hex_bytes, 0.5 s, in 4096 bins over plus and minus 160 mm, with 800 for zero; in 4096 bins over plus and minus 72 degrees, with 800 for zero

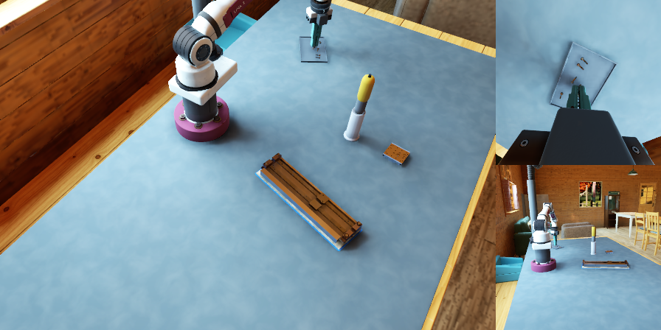R 244 916 1262, 0 100 0, -96 0 -29, 2. Camera 946, 0 80 61, 100 0 0

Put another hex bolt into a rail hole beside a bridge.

9148BE7FB7FF7FF474FFF
